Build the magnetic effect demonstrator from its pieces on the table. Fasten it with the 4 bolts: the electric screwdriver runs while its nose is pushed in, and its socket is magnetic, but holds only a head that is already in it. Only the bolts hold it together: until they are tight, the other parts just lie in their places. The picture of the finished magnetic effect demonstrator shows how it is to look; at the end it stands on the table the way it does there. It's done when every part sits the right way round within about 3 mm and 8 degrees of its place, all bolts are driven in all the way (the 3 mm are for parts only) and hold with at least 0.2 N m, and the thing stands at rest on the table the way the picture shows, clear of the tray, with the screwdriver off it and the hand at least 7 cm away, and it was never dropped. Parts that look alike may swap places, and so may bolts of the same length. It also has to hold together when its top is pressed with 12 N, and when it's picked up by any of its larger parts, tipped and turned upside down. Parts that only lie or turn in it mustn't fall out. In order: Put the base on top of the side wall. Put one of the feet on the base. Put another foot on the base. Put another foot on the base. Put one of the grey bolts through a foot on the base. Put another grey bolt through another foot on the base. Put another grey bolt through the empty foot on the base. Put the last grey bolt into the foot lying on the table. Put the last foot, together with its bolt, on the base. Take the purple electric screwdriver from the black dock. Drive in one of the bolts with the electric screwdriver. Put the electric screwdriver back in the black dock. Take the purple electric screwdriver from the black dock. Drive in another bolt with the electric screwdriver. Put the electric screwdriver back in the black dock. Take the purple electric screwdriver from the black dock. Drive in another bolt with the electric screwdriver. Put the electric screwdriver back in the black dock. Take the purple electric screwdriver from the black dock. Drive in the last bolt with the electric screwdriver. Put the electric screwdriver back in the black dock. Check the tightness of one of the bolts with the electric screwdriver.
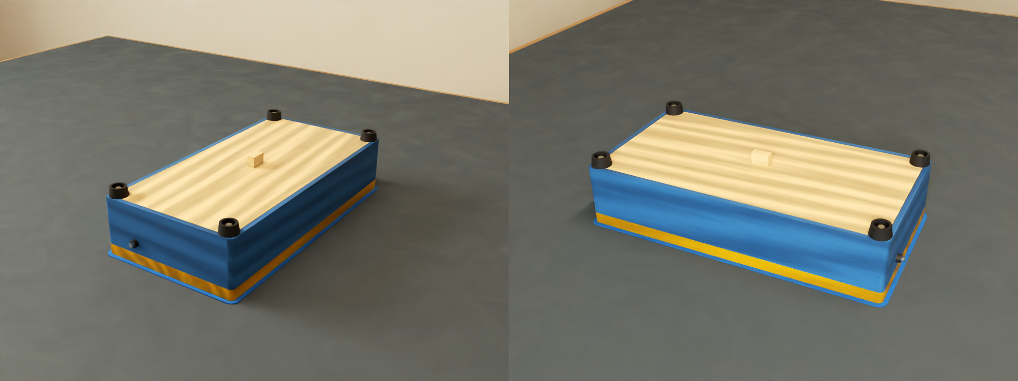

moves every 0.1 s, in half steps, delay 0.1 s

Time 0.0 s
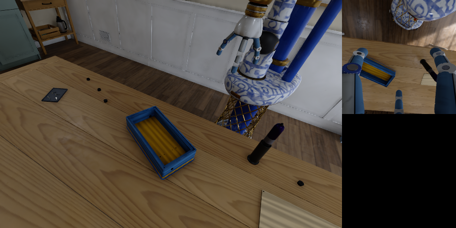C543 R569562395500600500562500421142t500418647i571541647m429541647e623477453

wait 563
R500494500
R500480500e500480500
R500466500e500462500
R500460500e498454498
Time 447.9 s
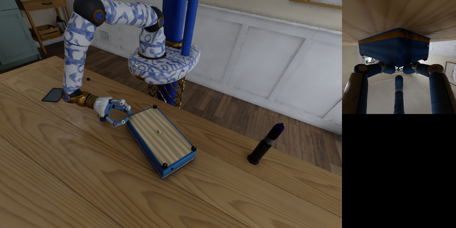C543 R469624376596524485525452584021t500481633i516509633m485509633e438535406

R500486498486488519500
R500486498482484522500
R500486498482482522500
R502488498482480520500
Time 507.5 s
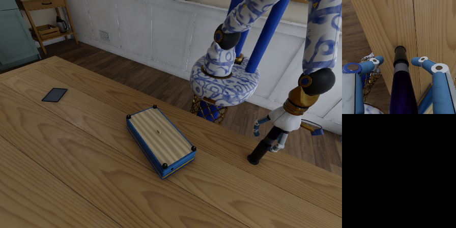C543 R603612343500600500406500467053t500460645i527515644m473515644e591486393

Ri513508504
Rt500497502i511506504m489506504
Ri502501501
Rt500504500
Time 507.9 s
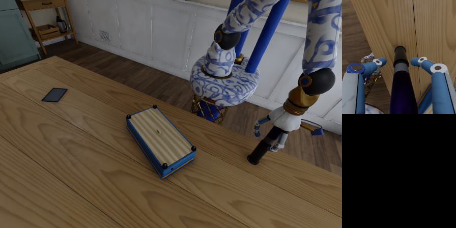C543 R603612343500600500406500467062t500461647i535520647m467519646e591486393

Ri497498499
Rt500502500i497499500m502499500
Rt500505500i495498500m504498500
Ri496498500
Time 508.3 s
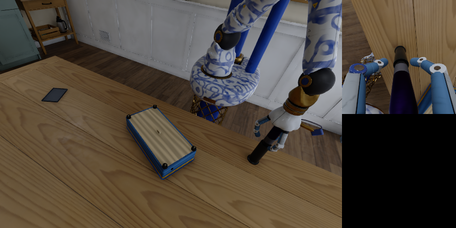C543 R603612343500600500406500467054t500465647i531518647m470517646e591486393

Rt500502500m502499500
Rt500505499i493496498m507496499
Rt500508497i489493496m511494496
Rt500507498i492495497m509495497
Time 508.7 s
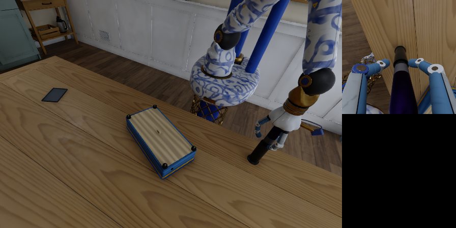C543 R603612343500600500406500467040t500472646i524514645m476513645e591486393

Rt500507498i491494497m509495497
Rt500505499i491495497
Rt500505499i490494497m506497499
Rt500502500i493496498m502499500
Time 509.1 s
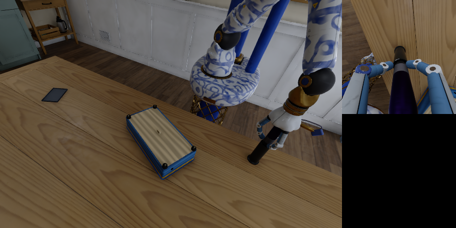C543 R602612343500600500405500467028t500479643i522513645m483509643e591486393

Rt500502500i491495497m504498499
Rt500502500i489494496m505498498
hold
hold
hold
hold
hold
hold
hold
hold
hold
hold
hold
hold
hold
hold
hold
hold
hold
hold
Rt500502499
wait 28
Rm505499498
hold
Ri489495495
hold
hold
Ri489495496
hold
hold
hold
hold
hold
R500504502t500507497i482490491m512494494
R500498502t500514493i474485484m520490488
R500490502t500514493i473485484
R500480502m520490488
R500460500
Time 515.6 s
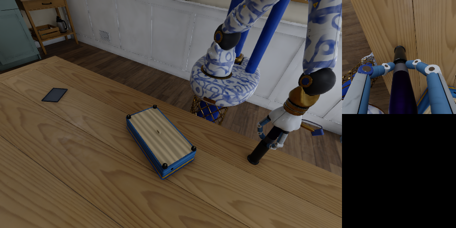C543 R602611343500600500406500467025t500482643i521512645m484508643e590485394

R500436498m520491488
R500416498m521492488
R498406500
R498410500
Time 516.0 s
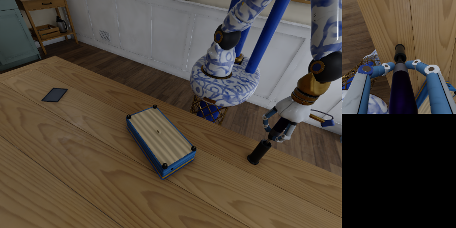C543 R603597343500600500406500467025t500481644i521512645m484508643e587479403

R500422502
R496444502
R485466505
R465484508
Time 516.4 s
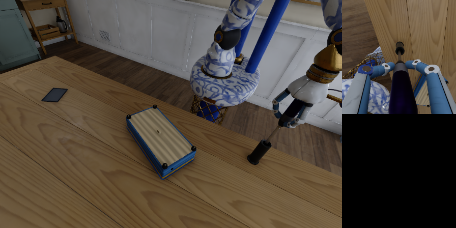C543 R602582343500600500406500467025t500481644i521512645m484508643e583475410

R442494514
R422498520m521493488
R407498523i474485484
R399500526
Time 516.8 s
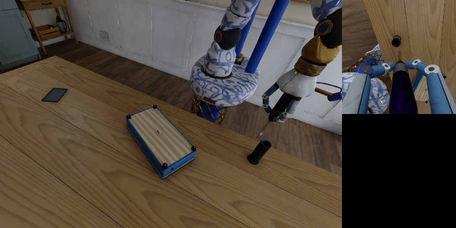C543 R589581347500600500406500467025t500481643i521512645m484508643e577473414

R397500527
R397500526
R397500526500500502500
R397500526
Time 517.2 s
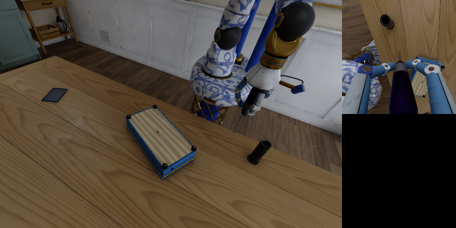C543 R567581352500600500406500467025t500482643i521512645m484508643e571471419

R397500526
R397500524
R399500526
R399498526
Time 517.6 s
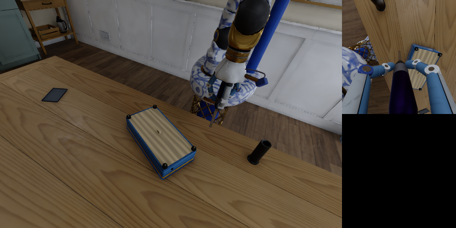C543 R545582358500600500406500467025t500482643i521512645m484508643e567471420

R401496524
R399498524
R397500526
R399502526e481510468
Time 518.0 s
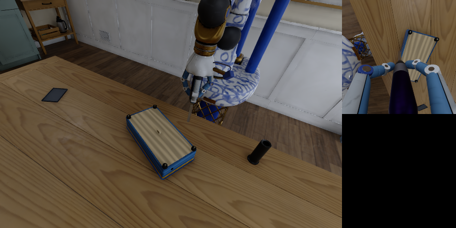C543 R523582364500600500406500467025t500482643i521512645m484508643e562472417

R401502524
R399502524
R397500526
R397500526i473486484
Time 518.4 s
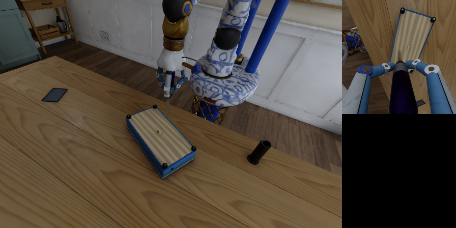C543 R502582370500600500406500467024t500482643i521512645m485508643e555475409

R401500526
R403502524
R405502522
R418506518
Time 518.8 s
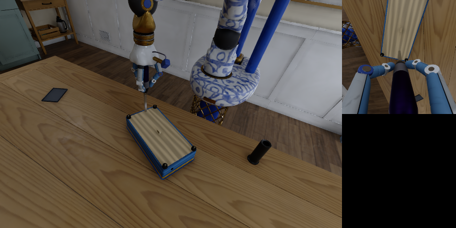C543 R481583375500600500406501467024t500482643i521512645m485508643e544481402

R436508515
R455510511
R469510509
R481508504m521493489
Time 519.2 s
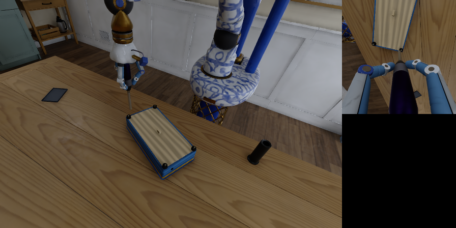C543 R468585378500600500406500467024t500482643i521512645m484508643e536486400

hold
Ri473486483
R500498500
hold
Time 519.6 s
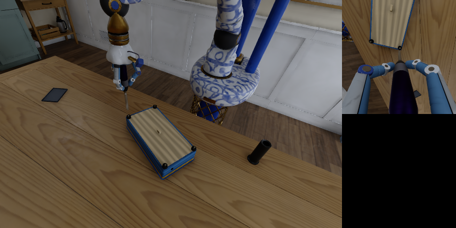C543 R466586379500600500406500467024t500482643i521512645m485508643e536486400

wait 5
Rm521494488
hold
hold
hold
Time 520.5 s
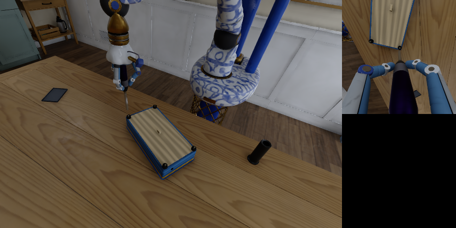C543 R466586379500600500406500467024t500482643i521512645m485509643e536486400

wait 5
Ri472487483
R502502496502500500500
R507510489506500505500
R512520479509500509500
R516524478513500509500
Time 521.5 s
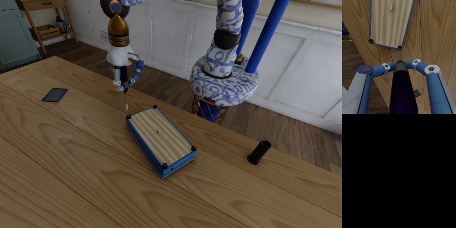C543 R467588377498600503406499467024t500482643i521512645m485509643e537487397

R514522479511500507500
R507516489508500505500
R502510496
R502508500
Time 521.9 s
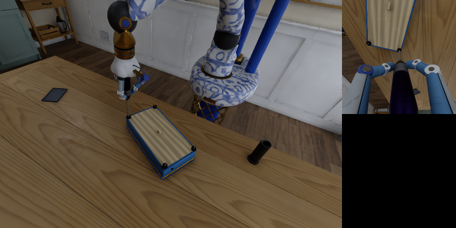C543 R469592374493599510406497467024t500482643i521512645m485509643e539489392

R502508500
R500506502
R498506502
R498510502
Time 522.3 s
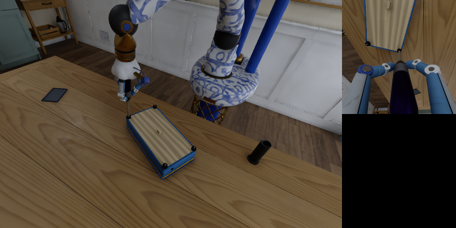C543 R469594374493599510406497467024t500482643i521512645m485509643e539489392

R500510502
hold
hold
hold
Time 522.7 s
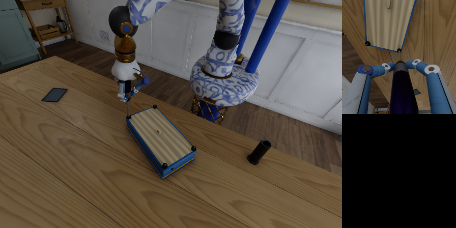C543 R469594374493599510406497467024t500482643i521512645m485508643e538490392

R496504502498500500500
R493502507494500497500
R491500511492500495500
R489500513491500493500
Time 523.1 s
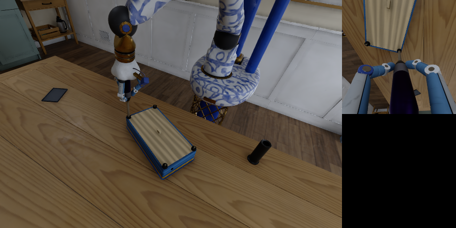C543 R468594375494600508406497467024t500482643i521512645m485509643e537489394

R491500511491500493500
R491500513490500495500
R493500511490500495500
R495502506
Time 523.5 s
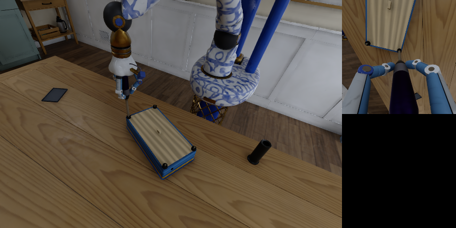C543 R467594377499600502406500467024t500482643i521512645m485509643e533489397

hold
hold
hold
hold
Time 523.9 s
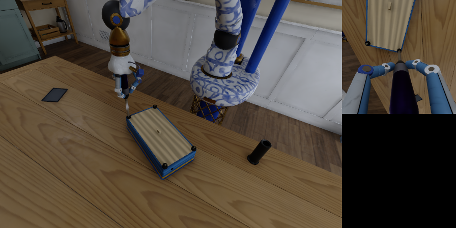C543 R466594378500600500406500467024t500482643i521512645m485509643e533489397

hold
R500506500
R500510500
R500512500
R500514500
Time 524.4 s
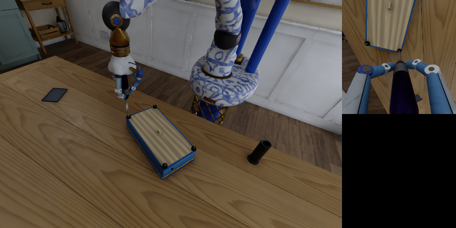C543 R466595378500600500406500467024t500482643i521512645m485509643e533489397

R500514500
R500514500
R500516498
R500518498
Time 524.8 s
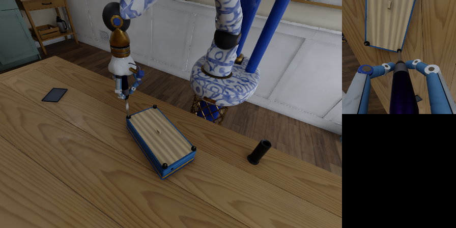C543 R466595378500600500406500467024t500482643i521512645m485509643e532489397

Ri474485484m519489488
R500520500500502500500
hold
hold
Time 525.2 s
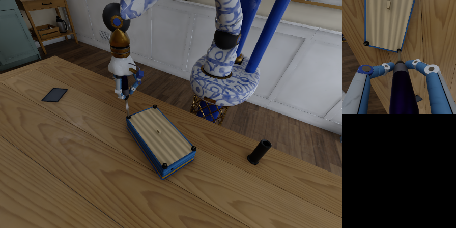C543 R466595378500600500405499468024t500482643i521511645m485507643e532489397

Rt500514493
hold
hold
hold
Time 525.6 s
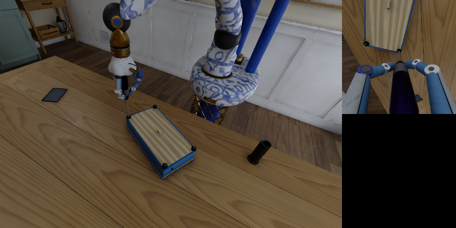C543 R466596378500600500405499468024t500481643i521511645m485507643e532489397

R500520498
hold
hold
hold
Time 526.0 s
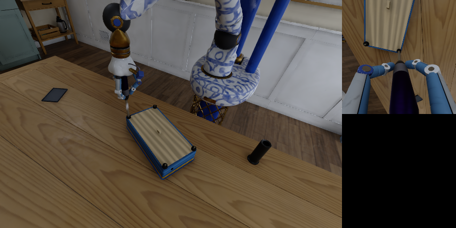C543 R466596378500600500405500468024t500481643i521511645m485507643e532489397

R502520500500502500500
hold
hold
hold
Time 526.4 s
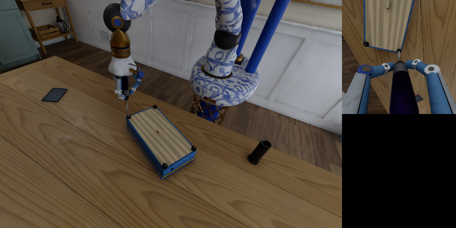C543 R466596378499600499405499469024t500481643i521511645m485507643e532489397

R500520500
hold
hold
hold
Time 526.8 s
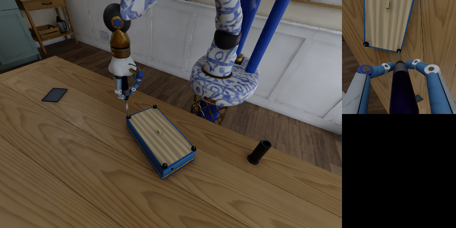C543 R466596378499600499405499469024t500481643i521511645m485507643e532489397

R500520498
hold
R500520500502502498500
R500520500
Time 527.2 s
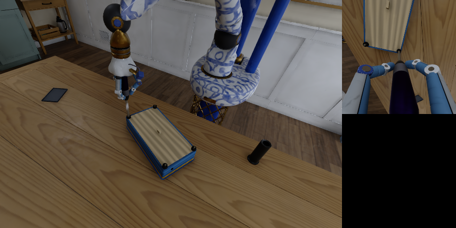C543 R466596378500600500405500469024t500481643i521511645m485507643e532490397

hold
R502520500500500500500
hold
hold
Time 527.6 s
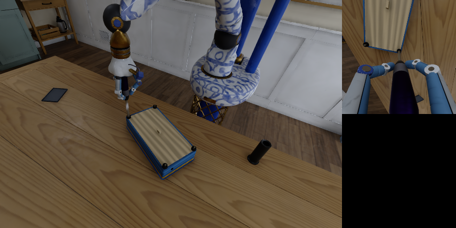C543 R466596378499600499405499470024t500481643i521511645m485507643e532489397

R500520498
hold
hold
R500520500
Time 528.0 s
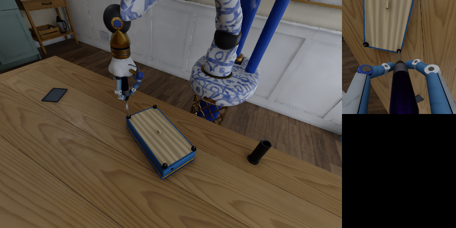C543 R466596378499600500405499470024t500481643i521511645m485507643e532490397

hold
R500520500500502500500
hold
hold
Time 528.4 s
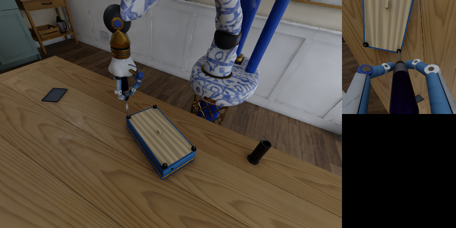C543 R466596378499600499405499470024t500481643i521511645m485507643e532490397

R500520498
hold
hold
R500520500
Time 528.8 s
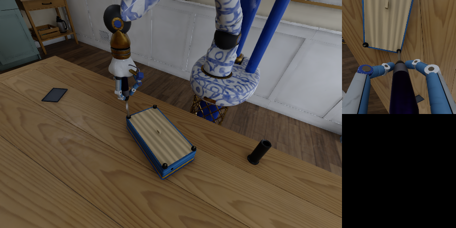C543 R466597378499600499404499470024t500481643i521511645m485507643e532490397

R500520500502502498500
hold
hold
R500520500500500500500
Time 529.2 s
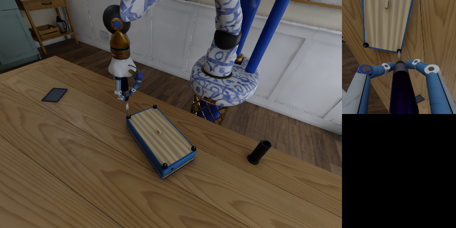C543 R466597378500600500404500471024t500481643i521511645m485507643e532490396

hold
hold
hold
R500520500
